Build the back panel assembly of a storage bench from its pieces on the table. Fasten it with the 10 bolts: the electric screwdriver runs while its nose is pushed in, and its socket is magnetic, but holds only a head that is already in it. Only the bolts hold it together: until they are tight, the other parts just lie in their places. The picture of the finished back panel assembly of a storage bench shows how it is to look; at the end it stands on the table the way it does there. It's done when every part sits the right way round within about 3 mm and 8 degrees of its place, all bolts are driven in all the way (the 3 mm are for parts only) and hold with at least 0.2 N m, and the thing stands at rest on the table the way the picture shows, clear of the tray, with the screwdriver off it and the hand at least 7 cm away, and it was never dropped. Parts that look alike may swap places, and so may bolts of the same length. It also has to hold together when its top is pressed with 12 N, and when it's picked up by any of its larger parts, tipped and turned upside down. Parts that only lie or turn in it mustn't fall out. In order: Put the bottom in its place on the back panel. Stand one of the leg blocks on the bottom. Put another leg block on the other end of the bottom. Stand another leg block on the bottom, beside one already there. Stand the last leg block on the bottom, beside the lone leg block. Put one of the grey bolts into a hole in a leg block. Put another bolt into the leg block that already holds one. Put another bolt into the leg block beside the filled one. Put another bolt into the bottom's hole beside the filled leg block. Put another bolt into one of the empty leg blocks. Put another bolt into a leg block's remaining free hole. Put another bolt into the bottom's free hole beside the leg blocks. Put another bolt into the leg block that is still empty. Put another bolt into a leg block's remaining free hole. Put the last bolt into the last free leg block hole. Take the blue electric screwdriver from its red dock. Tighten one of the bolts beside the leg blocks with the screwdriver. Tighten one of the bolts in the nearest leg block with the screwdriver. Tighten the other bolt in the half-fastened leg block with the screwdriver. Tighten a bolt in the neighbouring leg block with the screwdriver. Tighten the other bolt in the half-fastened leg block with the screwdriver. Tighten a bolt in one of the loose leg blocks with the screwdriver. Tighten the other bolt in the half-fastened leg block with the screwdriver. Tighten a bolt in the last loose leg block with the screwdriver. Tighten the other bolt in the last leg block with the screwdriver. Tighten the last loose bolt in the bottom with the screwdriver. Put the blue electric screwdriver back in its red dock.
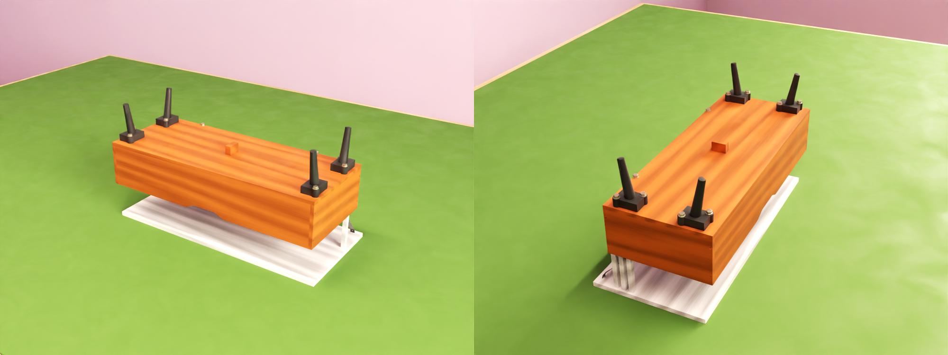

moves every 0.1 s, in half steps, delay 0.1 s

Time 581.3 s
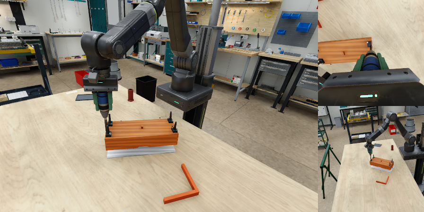C528 R452579384500600499402500481036e505464436

hold
R501506504
hold
hold
R501506502
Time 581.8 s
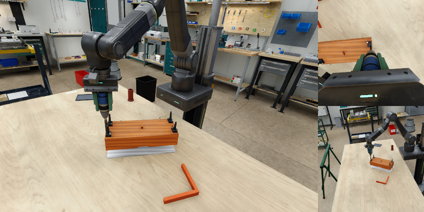C528 R452579384500600499402500481036e505464436

hold
hold
hold
hold
hold
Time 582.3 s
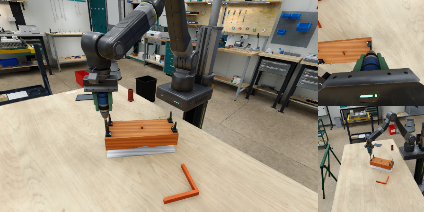C528 R452580384500600499402500481036e505464436

R501506504
hold
R501506502
hold
hold
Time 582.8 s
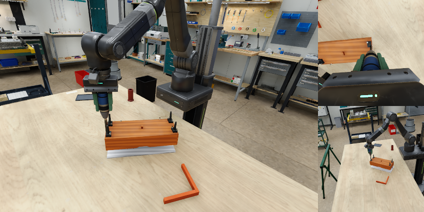C528 R452580384500600499402500481036e505464435

hold
hold
hold
R501506504
hold
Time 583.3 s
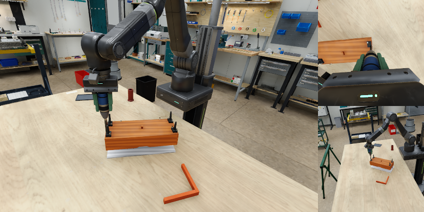C528 R452580384500600499402500480036e505465435

hold
hold
hold
hold
R503504509492500503500
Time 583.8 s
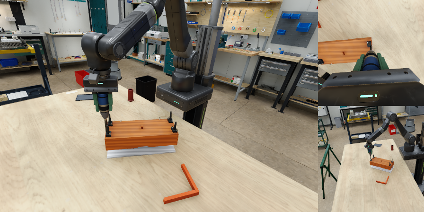C528 R452580384500600499402500481036e505464435

R506504517485500505500
R509504524477500506500
R508506529471500508500
R511508530467500508500
R511508530469500509500
